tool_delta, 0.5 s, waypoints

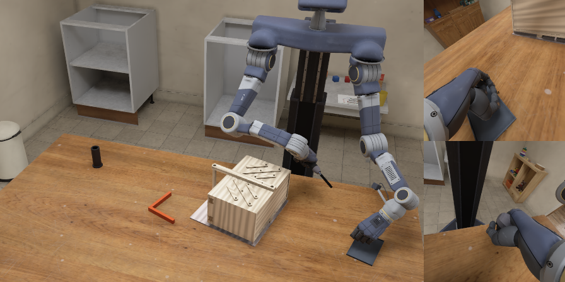R 394 1118 1582, -14 96 26, 81 -4 59, 0, tips 35 64 102, 20 39 67, 5 37 67, -9 33 63, -22 31 60. L 563 1204 1241, -24 94 24, 79 5 61, 0, tips 18 -38 106, 20 -51 108, 7 -45 64, -10 -42 57, -21 -41 52. Base. Camera 1230, 1 53 85, 100 -2 0

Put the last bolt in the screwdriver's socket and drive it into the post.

R437492516500500500500t499500500i500507493m500507493r499510491l499510487 L570520490490532510500t501497498i500503499m500500500r500501500l501501501 B500500500
